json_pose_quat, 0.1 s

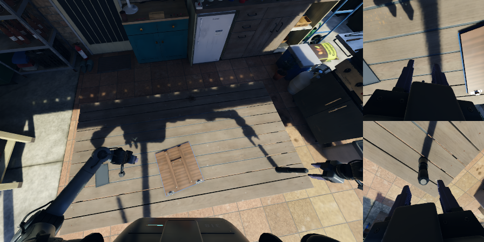R 202 -747 267, 1 0 -100, 81 -58 0, 58. L 270 331 140, 0 0 -100, -19 -98 0, 40. Base. Head 0 69. Camera 216 0 1006, 36 0 -93, 0 -100 0
{"right": {"position": [0.202, -0.747, 0.267], "rotation": [0.000, 0.889, 0.457, 0.003], "gripper": 0.058}, "left": {"position": [0.270, 0.331, 0.140], "rotation": [0.001, 0.995, -0.098, 0.000], "gripper": 0.040}, "base": [0.000, 0.000, 0.000], "head": [0.001, 1.200]}

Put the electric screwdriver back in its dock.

{"done": true}
